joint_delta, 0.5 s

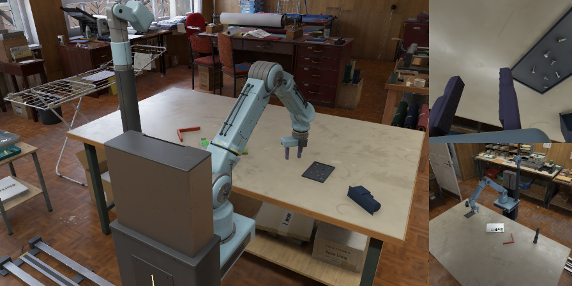R joints 9 40 -3 96 -11 52 109, 593 -104 833, -1 0 -100, 69 -73 0, 45. Torso joints 431. Base. Camera -696 -512 1543, 75 49 -44, 54 -84 -2

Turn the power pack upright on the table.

R622501507486490514352507 B500500500
